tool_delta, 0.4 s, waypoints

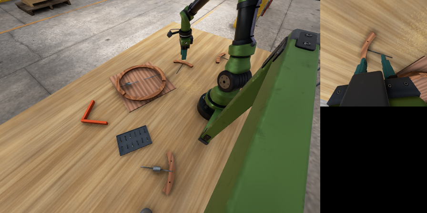R 153 441 696, 10 99 3, 1 3 -100, 44. Camera 534, 0 83 55, 100 0 0

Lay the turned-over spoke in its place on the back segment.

R518463522492494556500
